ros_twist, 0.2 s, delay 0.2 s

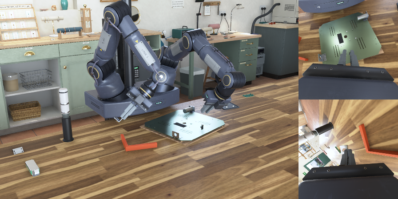R 381 -248 122, -15 -71 -68, 51 54 -67, 1. L 504 91 115, -67 -5 -75, 14 97 -18, 12. Base. Camera 1546 -836 614, -81 50 -31, 53 85 -2

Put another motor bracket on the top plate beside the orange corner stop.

right_twist: {linear: {x: 0.016, y: 0.082, z: 0.005}, angular: {x: -0.15, y: 0.16, z: 0.63}}
right_gripper: {position: 0.000}
left_twist: {linear: {x: -0.001, y: -0.023, z: 0.056}, angular: {x: -0.36, y: -0.14, z: -0.58}}
left_gripper: {position: 0.012}
cmd_vel: {linear: {x: 0.000, y: 0.000}, angular: {z: 0.00}}
